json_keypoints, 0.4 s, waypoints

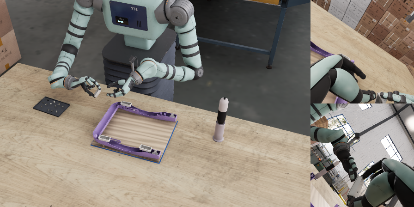R 434 -15 136, 12 86 -49, -10 51 86, 28, tips 12 12 104, 13 67 105, 6 38 55. L 432 52 161, 33 -91 -26, -89 -39 25, 18, tips 13 -18 105, 13 -60 106, 5 -36 63. Base. Camera 1512 696 1132, -71 -28 -64, -37 93 1
{"right": {"points": [419.5, -118.1, 195.7, 436.4, -26.8, 116.0, 431.9, -2.7, 156.8], "thumb": [12.3, 11.9, 104.4], "index": [12.9, 66.7, 105.4], "middle": [5.6, 37.6, 55.0]}, "left": {"points": [392.9, 160.5, 192.0, 415.6, 44.1, 165.8, 449.3, 59.0, 156.3], "thumb": [12.6, -17.7, 104.9], "index": [12.7, -60.5, 105.6], "middle": [4.9, -36.2, 62.6]}, "base": [0.0, 0.0, 0.000]}

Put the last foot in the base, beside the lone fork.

{"right": {"points": [429.4, -111.7, 201.9, 446.7, -12.1, 135.3, 448.7, 2.0, 164.9], "thumb": [12.6, 17.5, 104.1], "index": [13.2, 60.9, 104.8], "middle": [5.7, 37.1, 55.2]}, "left": {"points": [393.0, 160.5, 192.0, 415.6, 44.0, 165.7, 449.4, 58.9, 156.2], "thumb": [12.7, -17.7, 104.9], "index": [12.5, -60.6, 105.6], "middle": [4.8, -36.4, 61.9]}}
